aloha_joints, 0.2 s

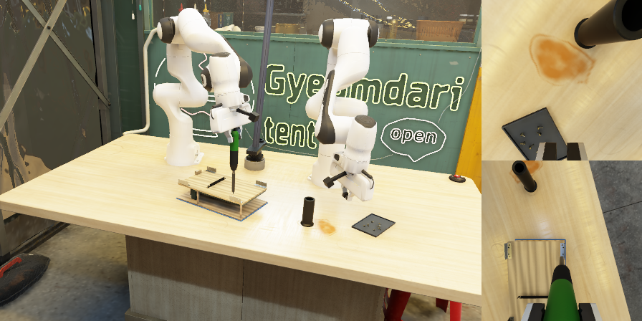R joints 18 9 23 116 5 45 -36, 517 56 304, 7 22 -97, 96 -29 0, 30. L joints 3 3 -17 151 9 33 -71, 452 453 123, -9 -9 -99, -76 -64 13, 9. Camera 1814 463 717, -90 -27 -34, -29 96 3
[0.052, 0.046, -0.294, 2.639, 0.149, 0.573, -1.237, 0.12, 0.319, 0.158, 0.410, 2.017, 0.085, 0.787, -0.620, 0.38]

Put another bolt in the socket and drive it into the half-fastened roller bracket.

[0.018, 0.068, -0.355, 2.671, -0.026, 0.518, -1.103, 0.12, 0.319, 0.157, 0.410, 2.016, 0.085, 0.789, -0.620, 0.00]
